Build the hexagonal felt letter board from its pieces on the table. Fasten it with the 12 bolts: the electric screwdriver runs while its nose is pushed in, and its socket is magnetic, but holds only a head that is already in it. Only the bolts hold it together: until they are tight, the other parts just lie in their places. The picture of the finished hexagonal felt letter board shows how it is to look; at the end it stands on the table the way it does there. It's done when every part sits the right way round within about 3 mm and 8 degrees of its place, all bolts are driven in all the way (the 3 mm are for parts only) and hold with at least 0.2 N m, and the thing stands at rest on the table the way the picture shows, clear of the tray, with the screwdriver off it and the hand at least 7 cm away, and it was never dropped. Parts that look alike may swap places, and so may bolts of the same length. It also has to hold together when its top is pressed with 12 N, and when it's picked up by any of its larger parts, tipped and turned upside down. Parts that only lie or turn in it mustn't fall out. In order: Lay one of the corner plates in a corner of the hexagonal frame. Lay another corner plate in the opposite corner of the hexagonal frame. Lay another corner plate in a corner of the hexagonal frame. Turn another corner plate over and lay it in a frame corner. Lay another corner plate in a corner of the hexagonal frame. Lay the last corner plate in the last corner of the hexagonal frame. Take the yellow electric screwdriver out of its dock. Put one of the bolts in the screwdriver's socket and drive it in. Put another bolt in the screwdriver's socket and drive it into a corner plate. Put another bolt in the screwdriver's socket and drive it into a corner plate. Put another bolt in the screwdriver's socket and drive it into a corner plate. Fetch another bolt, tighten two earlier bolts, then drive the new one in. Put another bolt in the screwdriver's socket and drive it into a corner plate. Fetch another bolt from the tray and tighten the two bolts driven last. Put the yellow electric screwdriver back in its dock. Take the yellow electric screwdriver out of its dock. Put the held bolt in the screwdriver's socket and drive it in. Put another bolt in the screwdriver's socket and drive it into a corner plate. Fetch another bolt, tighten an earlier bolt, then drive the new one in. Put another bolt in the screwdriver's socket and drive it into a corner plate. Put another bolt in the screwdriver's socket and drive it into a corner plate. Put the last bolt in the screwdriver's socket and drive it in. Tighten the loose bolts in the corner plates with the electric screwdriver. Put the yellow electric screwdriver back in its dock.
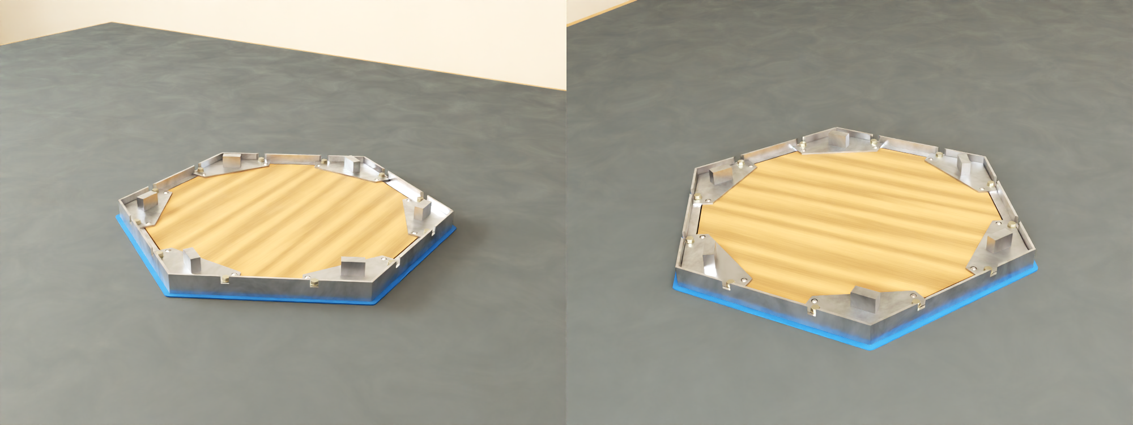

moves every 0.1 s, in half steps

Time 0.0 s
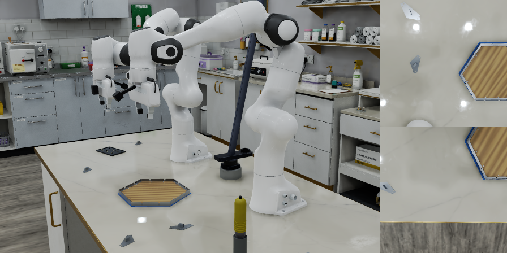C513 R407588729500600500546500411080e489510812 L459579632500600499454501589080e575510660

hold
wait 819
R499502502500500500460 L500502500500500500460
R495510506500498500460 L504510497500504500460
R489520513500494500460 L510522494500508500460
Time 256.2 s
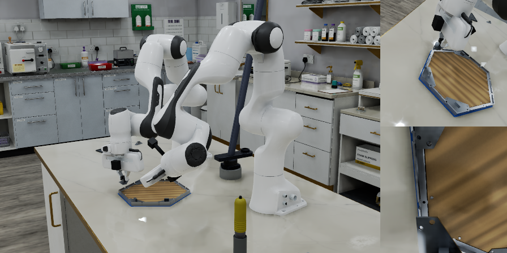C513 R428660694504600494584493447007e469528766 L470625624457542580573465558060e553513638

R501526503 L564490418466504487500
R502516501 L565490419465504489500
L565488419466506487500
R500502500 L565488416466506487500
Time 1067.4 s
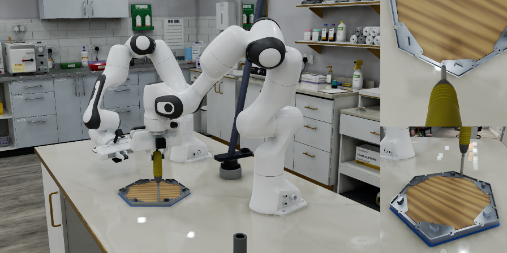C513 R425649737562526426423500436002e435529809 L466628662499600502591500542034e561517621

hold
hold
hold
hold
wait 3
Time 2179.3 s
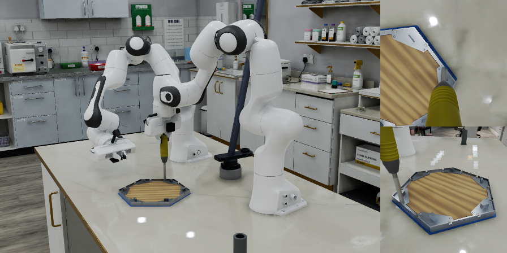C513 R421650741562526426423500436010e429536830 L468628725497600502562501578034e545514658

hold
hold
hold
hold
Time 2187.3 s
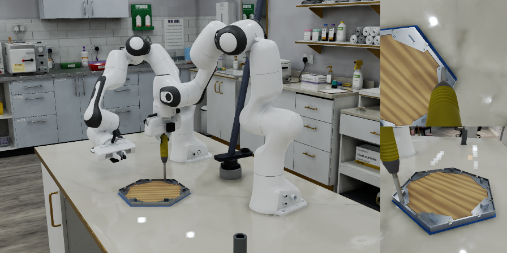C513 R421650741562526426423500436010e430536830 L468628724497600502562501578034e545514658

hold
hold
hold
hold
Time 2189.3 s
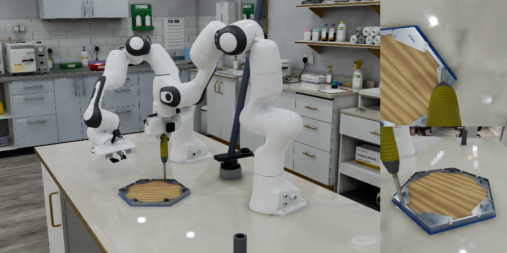C513 R421650741562526426423500436010e429536830 L468628725497600502562501578034e545514658

hold
hold
hold
hold
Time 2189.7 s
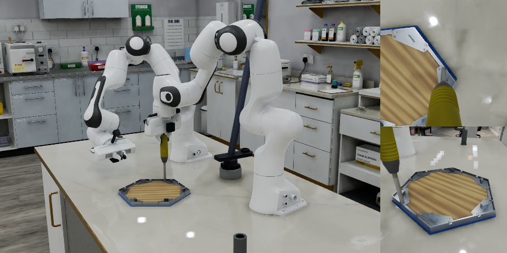C513 R421650741562526426423500436010e430536830 L468628725497600502562501578034e545514658

hold
hold
hold
hold
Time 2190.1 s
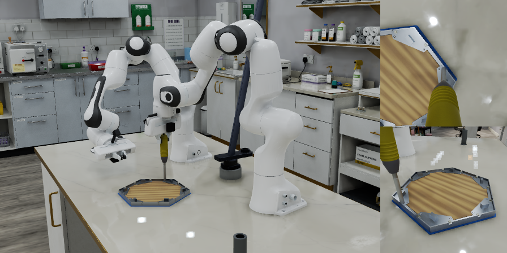C513 R421650741562526426423500436010e430536830 L468628725497600502562501578034e545514658

hold
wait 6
L500504500
L500512500
hold
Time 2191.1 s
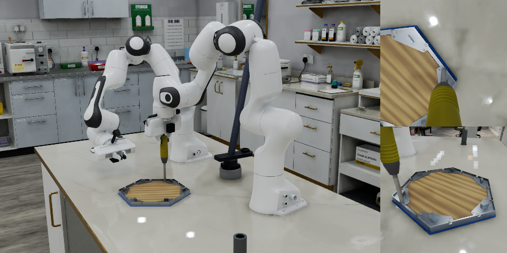C513 R421650741562526426423500436010e430536830 L468629725497600502562501578033e544514657

L500500500
L502496501
L502498501
hold
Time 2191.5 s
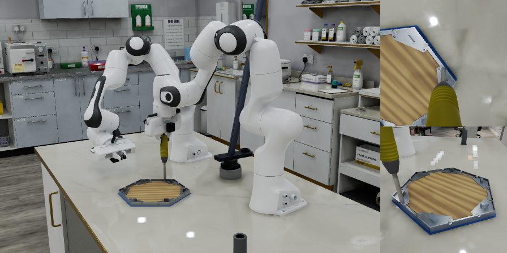C513 R421650741562526426423500436010e429536830 L468628725497600501562501578034e545514658

L500500500
hold
L500500500
hold
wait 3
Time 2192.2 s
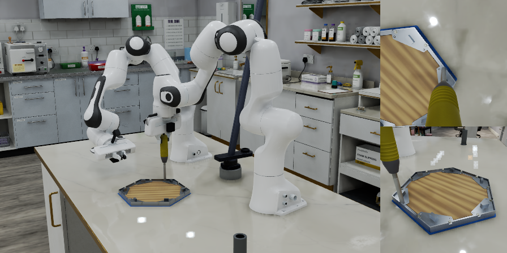C513 R421650741562526426423500436010e430536830 L468628725497600502562501578034e545514658

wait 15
L500502500
L500510500
L500512500
L500504500
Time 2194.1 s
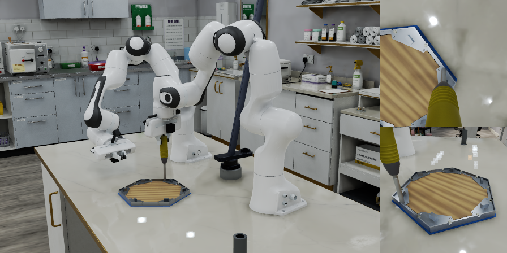C513 R421650741562526426423500436010e429536830 L468629725497600501561501579034e543514657

L502496501
L503496499
hold
L500500500
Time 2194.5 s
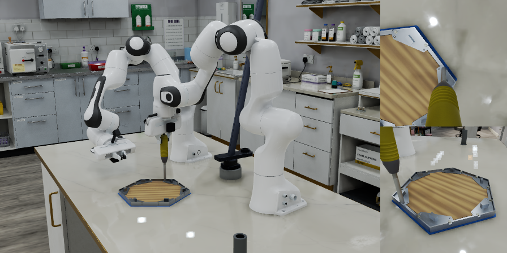C513 R421650741561526426423500436010e429536830 L468628724497600502562501578034e545514658

L500500500501500498500
hold
hold
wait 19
L500504500
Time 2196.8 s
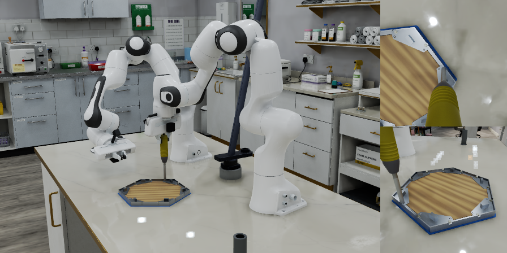C513 R421650741562526426423500436010e429536830 L468628724497600502562501578034e545514658

L500510500
L500510500
L500502500
L502496501
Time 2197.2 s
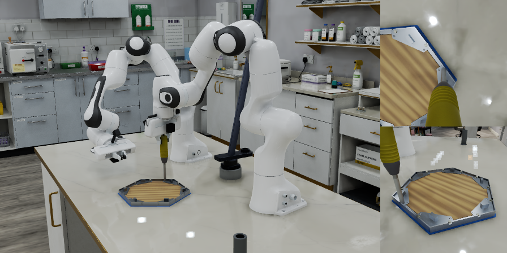C513 R421650741562526426423500436010e429536830 L468629724497600502561500579034e544514658

L502496501
hold
hold
hold
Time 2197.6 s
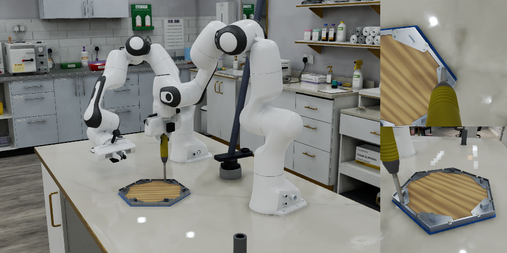C513 R421650741562526426423500436010e429536830 L468628725497600502562501578034e545514658

L500500500
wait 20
L500506500
L500514500
L500508500
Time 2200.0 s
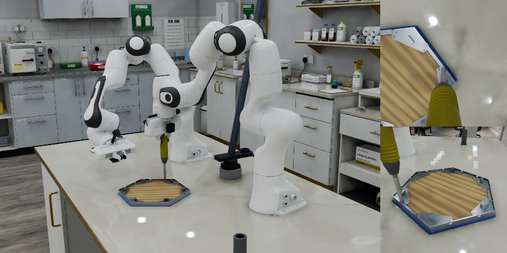C513 R421650741562526426423500436010e430536830 L468629724497600502562501578034e543514657

L502496501
L503496499
hold
hold
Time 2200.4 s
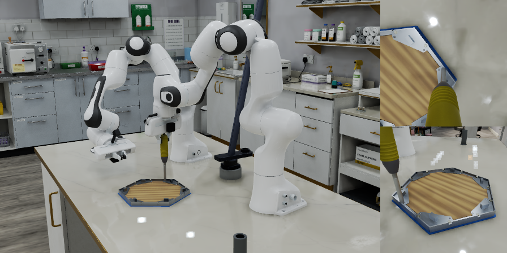C513 R421650741561526426423500436010e429536830 L468628725497600502562501578034e545514658

L500500500
hold
hold
hold
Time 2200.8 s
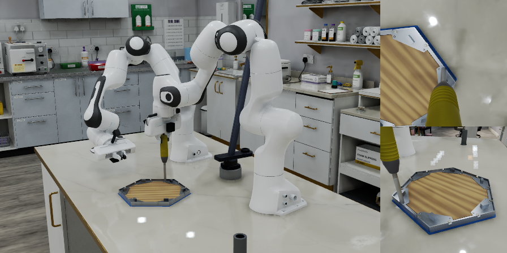C513 R421650741562526426423500436010e429536830 L468628724497600502562500578034e545514658

hold
hold
hold
hold
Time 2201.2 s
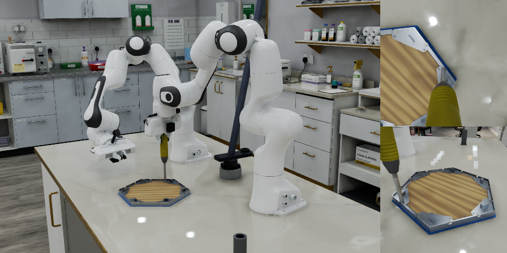C513 R421650741562526426423500436010e429536830 L468628724497600502562500578034e545514658

hold
hold
hold
hold
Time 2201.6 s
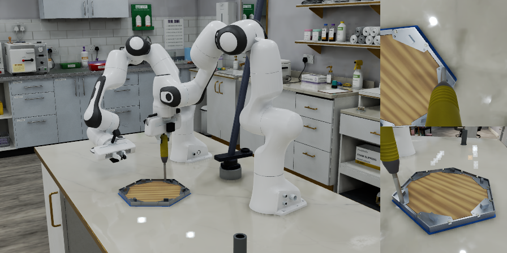C513 R421650741562526426423500436010e429536830 L468628724497600502562501578034e545514658

hold
hold
hold
hold
